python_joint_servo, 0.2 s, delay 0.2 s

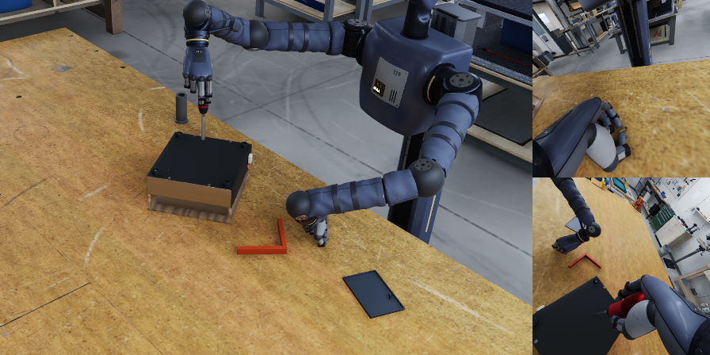R joints 91 24 -56 56 89 -92 -33, 657 -155 320, -4 -9 -100, 43 90 -9, 22, tips 15 29 124, 23 66 125, 6 66 124, -10 43 56, -22 42 51. L joints 72 32 -94 68 116 -93 -96, 471 196 -5, -20 19 -96, 70 72 0, 3, tips 18 -34 106, 18 -60 108, 6 -44 74, -10 -40 66, -21 -39 59. Torso joints 624. Base. Camera 1475 1273 1152, -49 -67 -55, -83 56 6
right.servo_j([1.591, 0.422, -0.975, 0.970, 1.546, -1.610, -0.575])
right.gripper.move(0.022)
right.move_thumb(0.015, 0.029, 0.124)
right.move_index(0.023, 0.066, 0.125)
right.move_middle(0.006, 0.066, 0.124)
right.move_ring(-0.010, 0.043, 0.056)
right.move_little(-0.022, 0.042, 0.051)
left.servo_j([1.264, 0.564, -1.635, 1.179, 2.017, -1.617, -1.684])
left.gripper.move(0.003)
left.move_thumb(0.018, -0.034, 0.106)
left.move_index(0.018, -0.060, 0.108)
left.move_middle(0.006, -0.044, 0.074)
left.move_ring(-0.010, -0.040, 0.066)
left.move_little(-0.021, -0.039, 0.059)
torso.move(0.624)
base.move(0.000, 0.000, 0.000)

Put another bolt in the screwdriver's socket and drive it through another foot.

right.servo_j([1.594, 0.420, -0.975, 0.966, 1.546, -1.612, -0.575])
right.gripper.move(0.007)
right.move_thumb(0.017, 0.047, 0.118)
right.move_index(0.022, 0.058, 0.123)
right.move_middle(0.006, 0.058, 0.120)
right.move_ring(-0.010, 0.042, 0.056)
right.move_little(-0.021, 0.042, 0.051)
left.servo_j([1.259, 0.563, -1.636, 1.177, 2.015, -1.614, -1.686])
left.gripper.move(0.000)
left.move_thumb(0.018, -0.038, 0.106)
left.move_index(0.018, -0.055, 0.108)
left.move_middle(0.006, -0.043, 0.074)
left.move_ring(-0.010, -0.040, 0.067)
